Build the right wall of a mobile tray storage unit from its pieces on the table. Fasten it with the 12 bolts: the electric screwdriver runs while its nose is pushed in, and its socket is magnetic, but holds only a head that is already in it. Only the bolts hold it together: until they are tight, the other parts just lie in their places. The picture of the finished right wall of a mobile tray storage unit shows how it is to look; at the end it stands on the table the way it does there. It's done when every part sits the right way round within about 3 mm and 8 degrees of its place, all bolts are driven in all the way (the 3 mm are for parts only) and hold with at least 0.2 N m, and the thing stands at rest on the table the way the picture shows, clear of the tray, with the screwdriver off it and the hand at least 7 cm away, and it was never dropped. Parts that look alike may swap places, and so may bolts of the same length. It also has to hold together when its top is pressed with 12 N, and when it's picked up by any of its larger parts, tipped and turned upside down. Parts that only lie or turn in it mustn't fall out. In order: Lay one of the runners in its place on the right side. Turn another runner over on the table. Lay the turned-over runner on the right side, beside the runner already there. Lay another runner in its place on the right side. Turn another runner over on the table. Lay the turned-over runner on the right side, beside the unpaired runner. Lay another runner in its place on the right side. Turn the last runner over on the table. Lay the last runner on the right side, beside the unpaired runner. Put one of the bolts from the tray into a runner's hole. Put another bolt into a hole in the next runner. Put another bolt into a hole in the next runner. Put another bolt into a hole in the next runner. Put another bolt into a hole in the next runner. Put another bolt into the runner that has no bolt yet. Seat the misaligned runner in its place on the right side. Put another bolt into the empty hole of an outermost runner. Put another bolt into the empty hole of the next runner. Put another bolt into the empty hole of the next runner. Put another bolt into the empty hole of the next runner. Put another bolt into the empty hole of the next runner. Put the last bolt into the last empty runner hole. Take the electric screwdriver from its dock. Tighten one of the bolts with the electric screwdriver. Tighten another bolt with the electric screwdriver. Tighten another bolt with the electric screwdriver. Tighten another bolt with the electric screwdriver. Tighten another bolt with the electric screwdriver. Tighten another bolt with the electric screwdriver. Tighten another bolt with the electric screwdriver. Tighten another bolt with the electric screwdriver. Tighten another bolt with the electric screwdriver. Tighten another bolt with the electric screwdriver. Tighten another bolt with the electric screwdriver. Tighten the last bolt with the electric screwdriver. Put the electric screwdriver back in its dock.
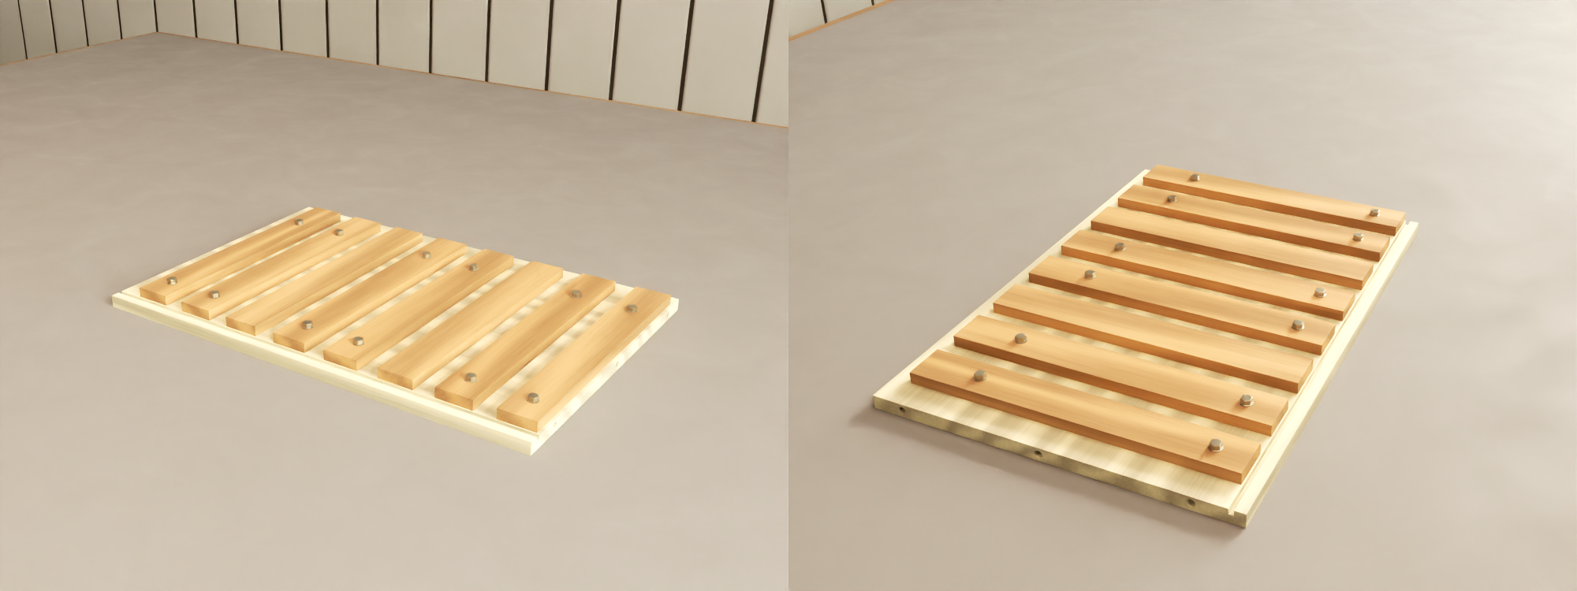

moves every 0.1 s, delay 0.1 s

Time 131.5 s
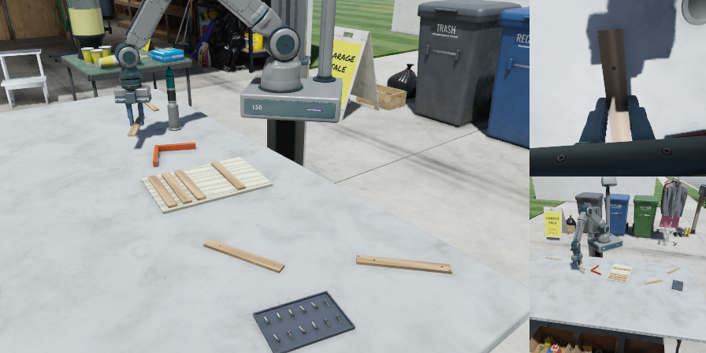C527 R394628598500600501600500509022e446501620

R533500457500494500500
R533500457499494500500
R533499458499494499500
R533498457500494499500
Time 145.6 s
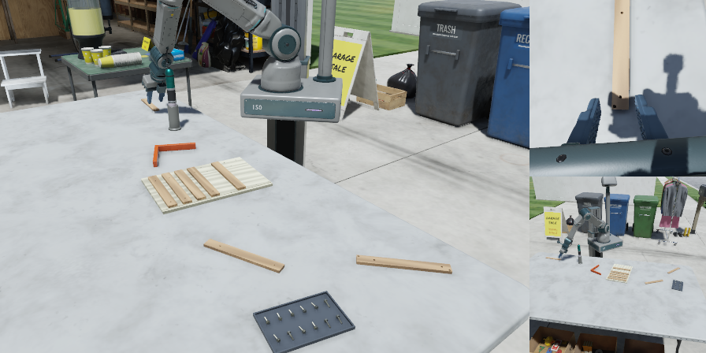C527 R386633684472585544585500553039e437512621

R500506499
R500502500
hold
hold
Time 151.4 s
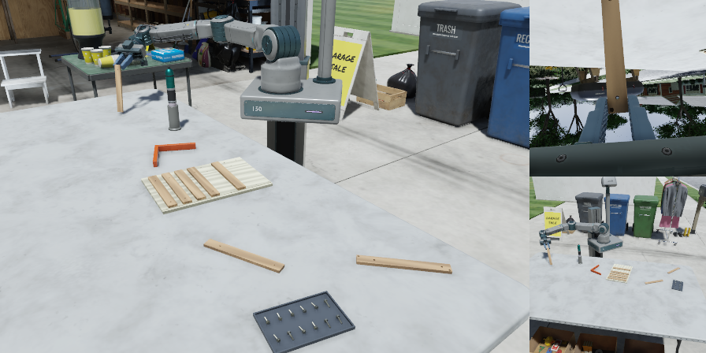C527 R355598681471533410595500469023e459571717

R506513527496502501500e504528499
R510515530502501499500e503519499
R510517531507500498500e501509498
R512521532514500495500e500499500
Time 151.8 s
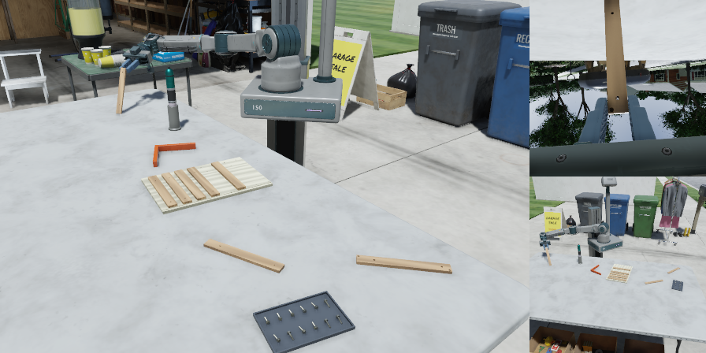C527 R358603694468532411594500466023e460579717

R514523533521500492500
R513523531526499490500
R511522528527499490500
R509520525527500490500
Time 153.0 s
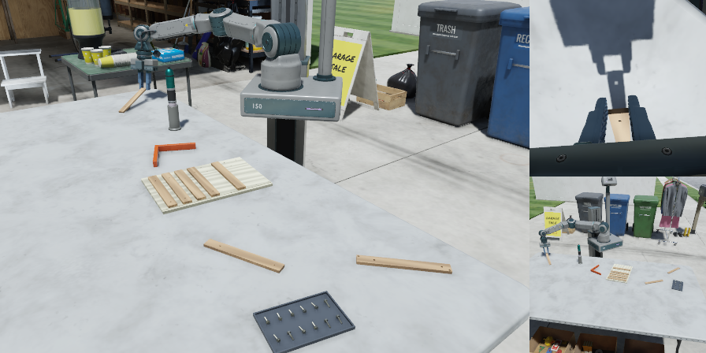C527 R368631721496599488594500466023e456557715

R501515503510500496500
R500514502506500497500
R501513502504500498500
R501513502503500499500
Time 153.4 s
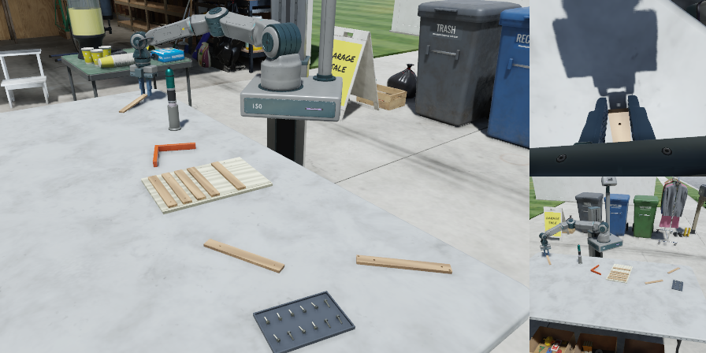C527 R368637722500600498594499466023e453557713

R501513500502500500515
R500509500501500500513
hold
hold
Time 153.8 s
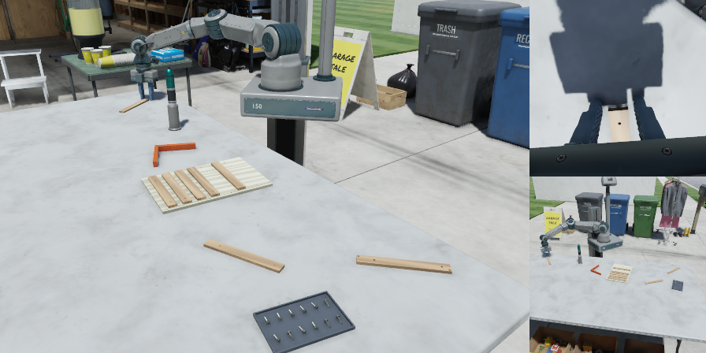C527 R368641722501600500594499466036e453559712

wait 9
R500499499
R499492494
R496485486500500500503
R491485474
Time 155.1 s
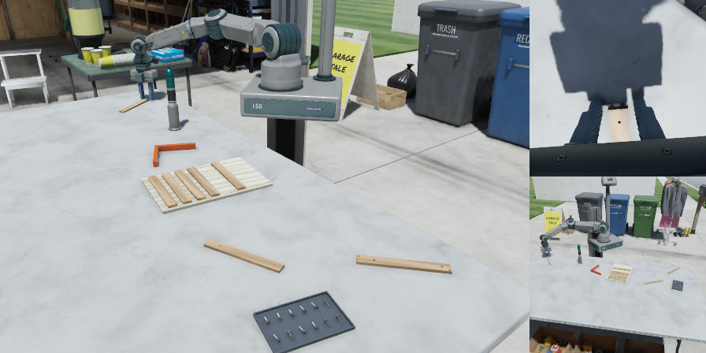C527 R368639721501600500594499466036e453557712

R486491465
R487495467
R491497476
R496498488
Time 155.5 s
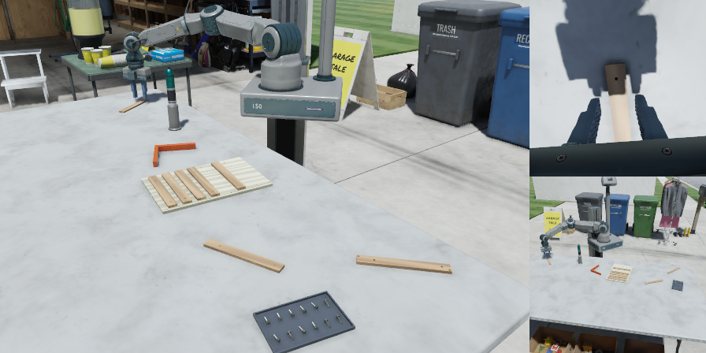C527 R363635708501600500594499466039e448554708

R499500496499500500504
R500500499
R500500500500500500497
hold
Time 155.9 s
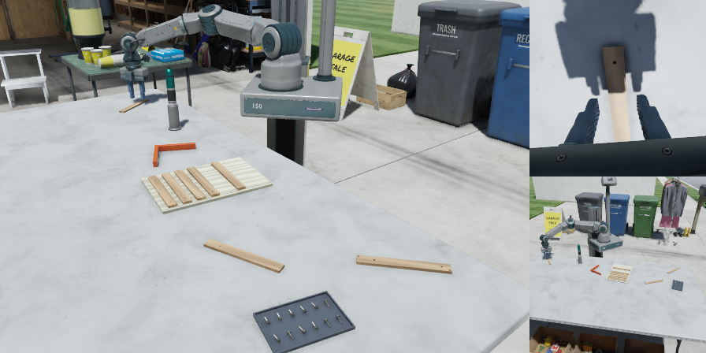C527 R363635706501600500594499466041e448554707

hold
hold
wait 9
R500502500
R501507500
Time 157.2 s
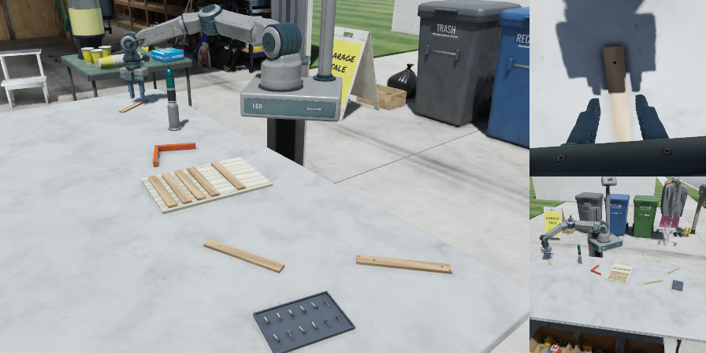C527 R362635706501600500594499466040e448554707

R501511500500499500496
R501511500
R500509500500499500496
R500507499
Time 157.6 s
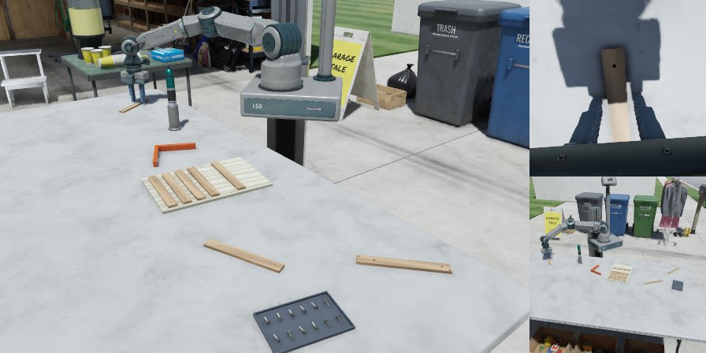C527 R363639706501600500594499467032e448557707

R500505499
hold
hold
R500500500500500501468
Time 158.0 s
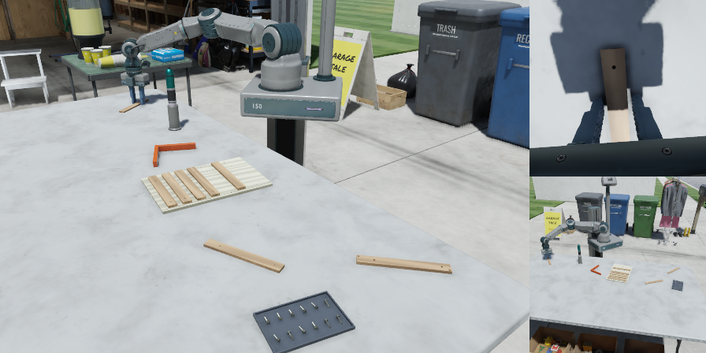C527 R363641706501600500595499467032e447557707

hold
hold
hold
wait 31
R501494499500499500500
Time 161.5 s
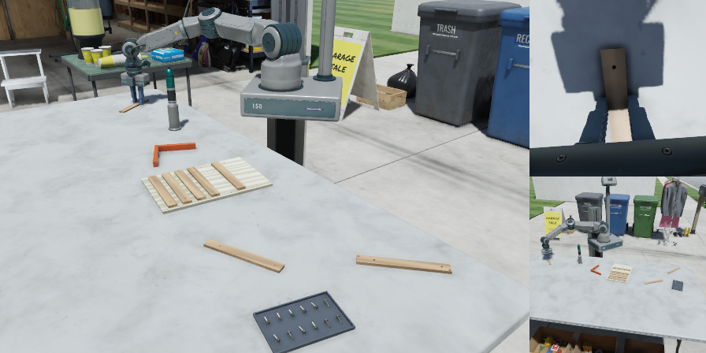C527 R363641706500600500595500467022e448557707

R502483498500497500500
R503473491500491500500e505486503
R506468478500483500500
R508474464500477499500
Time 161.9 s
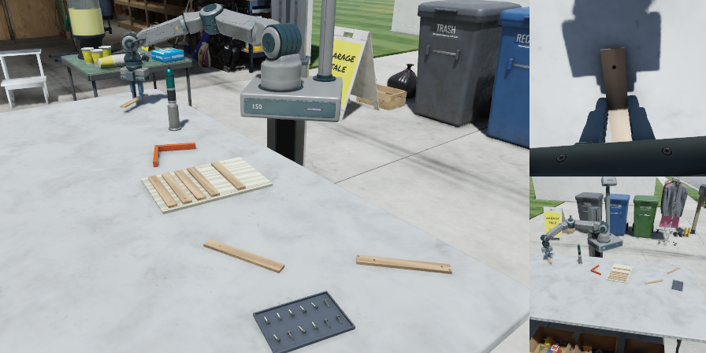C527 R364631702500600500598500480022e450551709

R507486453500475500500
R507498447500476500500e496494495
R507500444500476500500
R508499444499476499500
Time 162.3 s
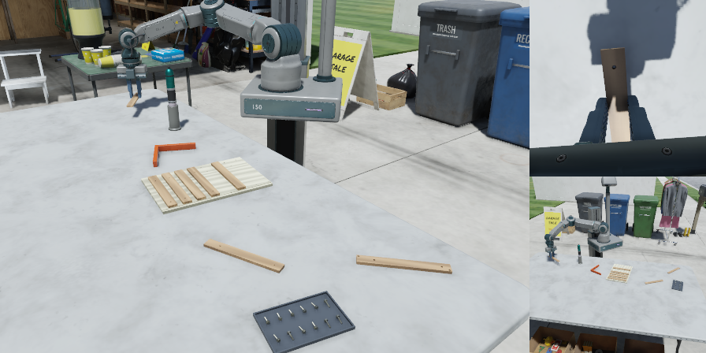C527 R367628681500600501599500516022e449547707

R507499445499477499500
R507501445500477500500e487500487
R507500445500476500500
R507500445499476500500
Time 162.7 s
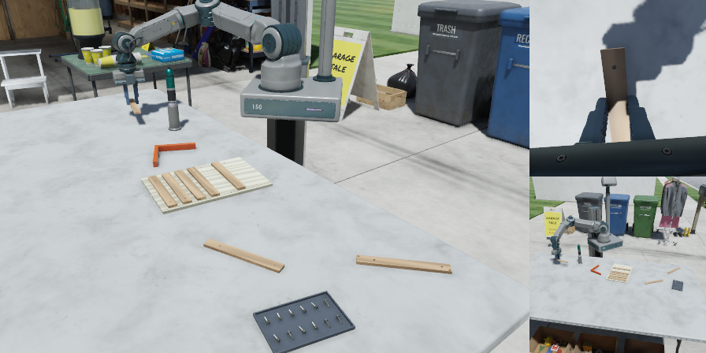C527 R370628658500600501588499548022e444546701

R507499445499477500500e484501480
R508499444500477500500
R509499445500476500500
R510500446500475500500e483503477
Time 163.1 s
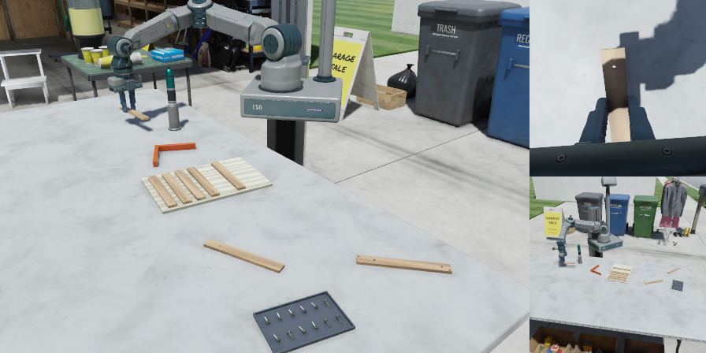C527 R374628634500600501566499575022e437545692

R512501447500475500500
R514501447500475500500
R516500447499475500500e486503474
R519499448499475500500
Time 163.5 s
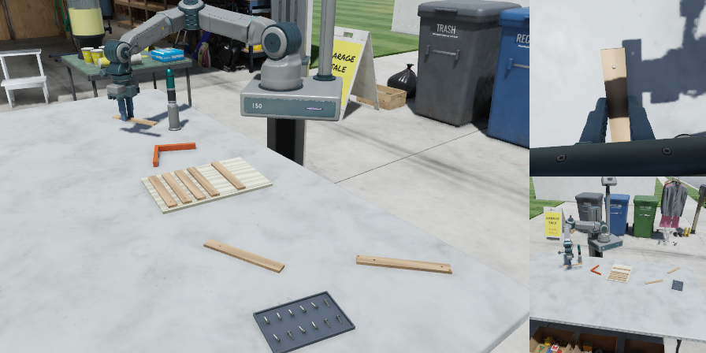C527 R380628612500600501535499594022e430546681

R520499450500475500500e487504473
R521499450500475500500
R522500449500474500500
R522500448499474500500e489505465
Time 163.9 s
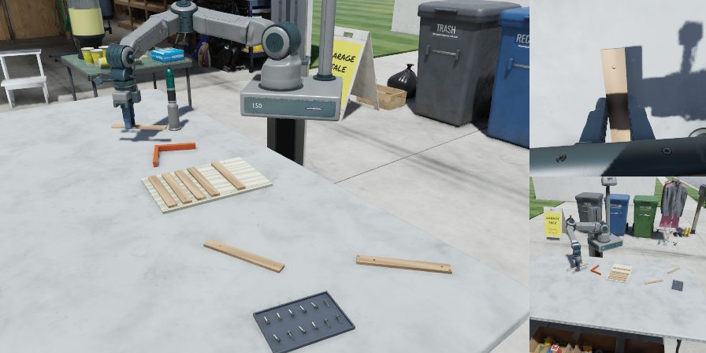C527 R388628591500600501498499600022e425547668

R523500447499474500500
R524500448500475500500
R524499449500474500500e492505460
R526501451500474500500
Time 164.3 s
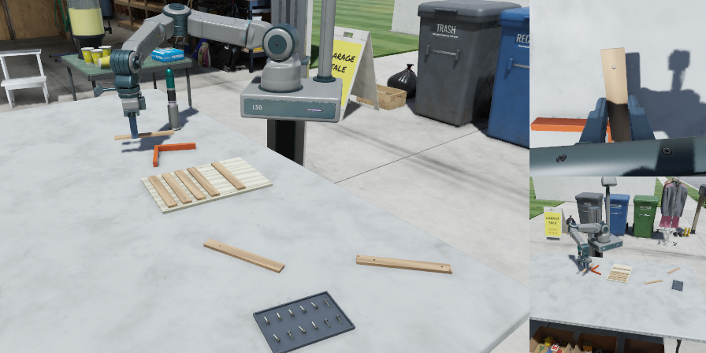C527 R398628569499600500461499592022e421549652

R529501453500473500500
R533500455500473500500
R537500459499472500500e499505466
R540500463499472500500
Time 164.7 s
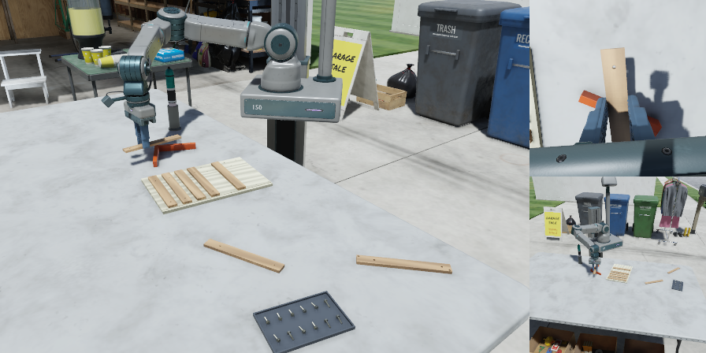C527 R412628550499600500429499570022e420551636

R543500466500473500500e501505468
R545500468500473500500
R546501471500472499500
R547500474500472500500e506503469
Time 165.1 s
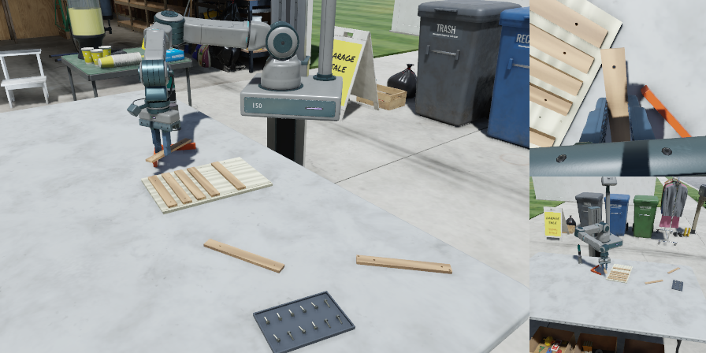C527 R431628537499600500407499536022e421552623

R549499474500473500500
R550499474500473500500
R550498474500473499500e510502464
R549499474500473499500
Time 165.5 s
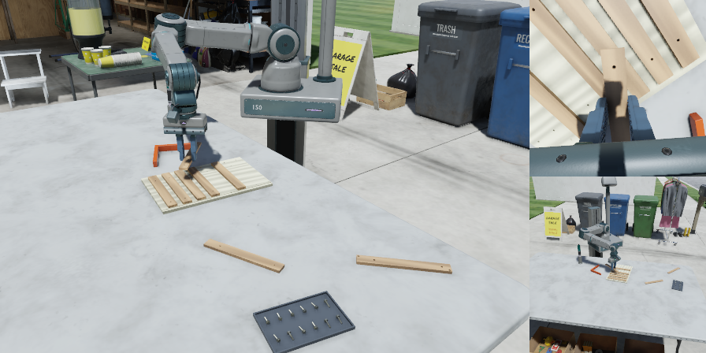C527 R451628526499600500400499497022e425552609

R546501474499473500500e514505464
R539506476499474500500
R527514479500476500500
R514519485500481500500
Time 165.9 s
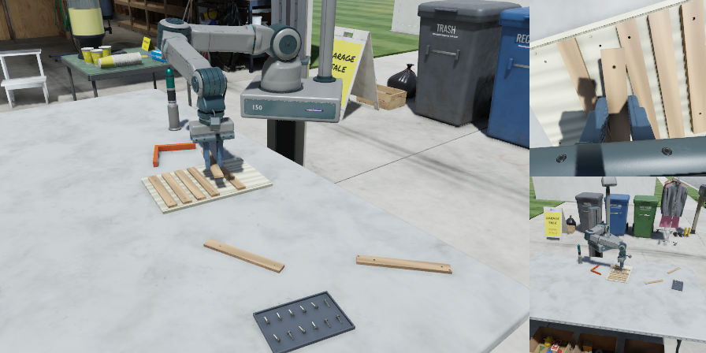C527 R467630516499600500408499460022e431555595

R506518492500489500500
R502512497e501511497
hold
hold
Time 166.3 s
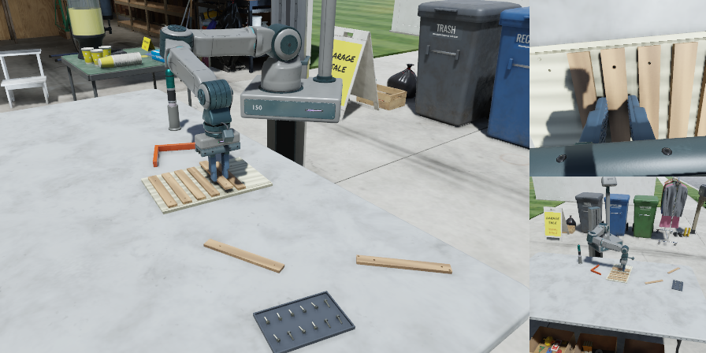C527 R469636514500600500413499451022e432559592

hold
hold
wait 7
R500501500
R499503501
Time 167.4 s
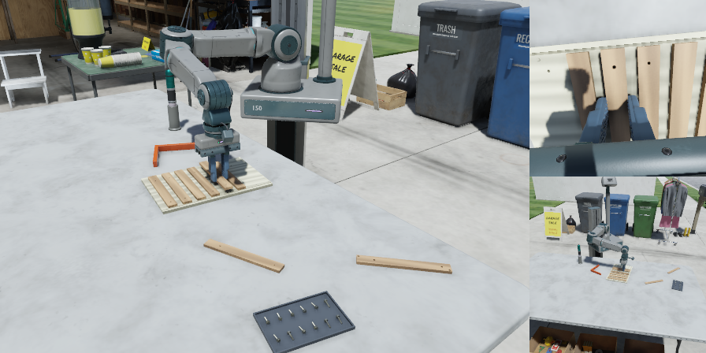C527 R469636514500600499412499452022e432559592

R499506501
R499506501
R500505500500499500500
R500504500
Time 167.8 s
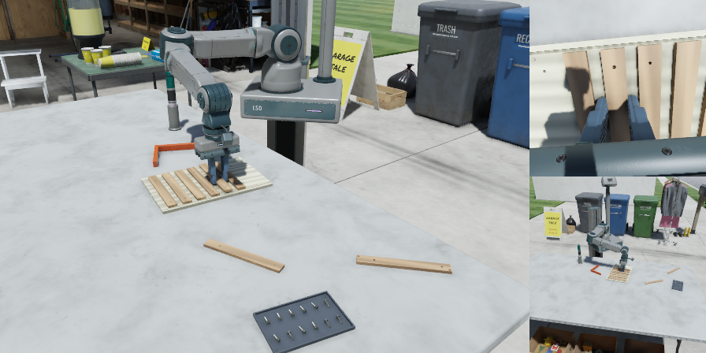C527 R469638514500600500413499451022e432560592

R501504500
hold
hold
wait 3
R500502500
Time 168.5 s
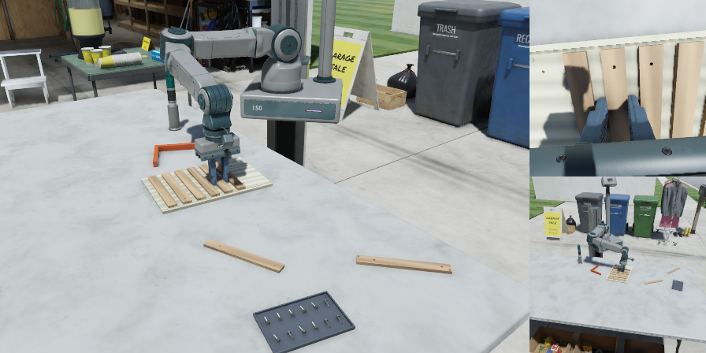C527 R469639515499600500413499451022e432560592

R500501500
R500500500500500500515
R500500500500500500505
hold
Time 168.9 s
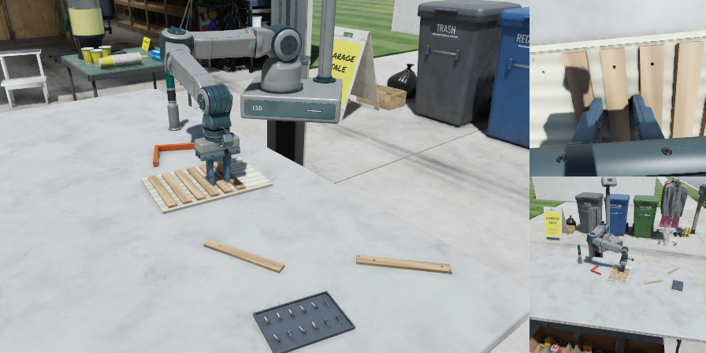C527 R469639515500600499413499452027e432560592

hold
hold
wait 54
R500495500
R500487500500500500504
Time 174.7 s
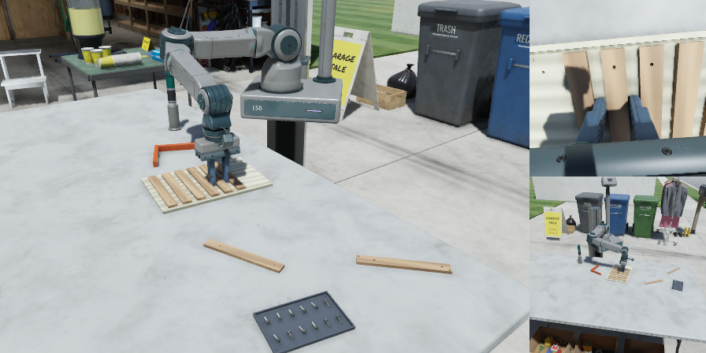C527 R469638514500600500413499451027e432560592

R500477500
R500470500e500485503
R500466500
R500466501
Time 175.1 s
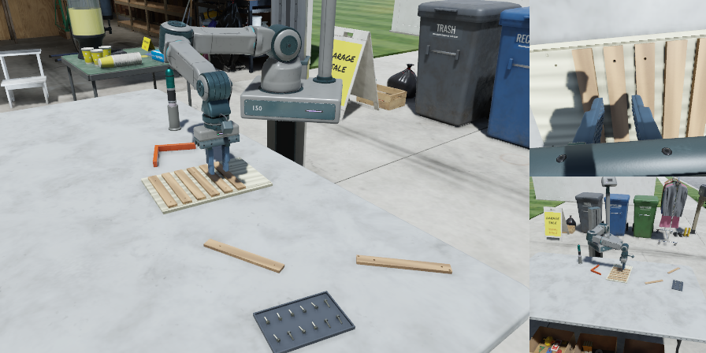C527 R469627515500600499413499451031e432554594

R499471501
R500479500500500500503e501492501
R500489500
R500495500501500500497
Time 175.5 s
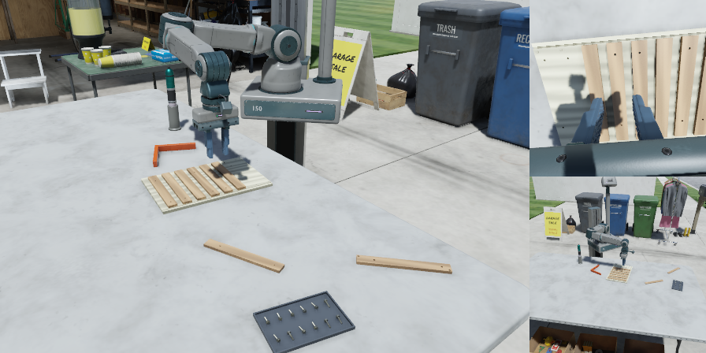C527 R469617515500600499413499451034e432549595

hold
R500500499500500500500
hold
hold
hold
